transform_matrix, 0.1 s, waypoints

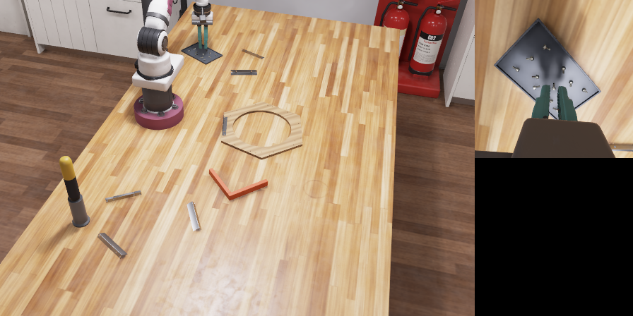R 27 436 44, 1 -2 -100, 97 23 0, 10. Camera 603 -1361 1107, -17 73 -66, 97 25 2
matrix: -0.233 0.972 0.008 0.027 0.972 0.233 -0.023 0.436 -0.024 0.002 -1.000 0.044; gripper: 0.010

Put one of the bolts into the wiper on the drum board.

matrix: -0.232 0.973 0.008 0.028 0.972 0.233 -0.022 0.436 -0.024 0.003 -1.000 0.043
